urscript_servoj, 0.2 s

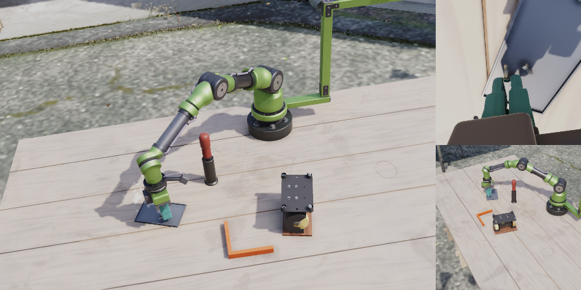R joints 45 59 -4 55 -18 82 6, 393 -407 33, 0 6 -100, -98 -20 -1, 8. Camera 1516 -245 1210, -77 2 -64, 11 99 -11
servoj([0.7882, 1.0339, -0.0621, 0.9531, -0.3140, 1.4236, 0.1041])
rq_move(233)

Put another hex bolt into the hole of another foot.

servoj([0.7789, 0.9988, -0.0508, 0.9263, -0.3229, 1.5737, 0.0705])
rq_move(255)
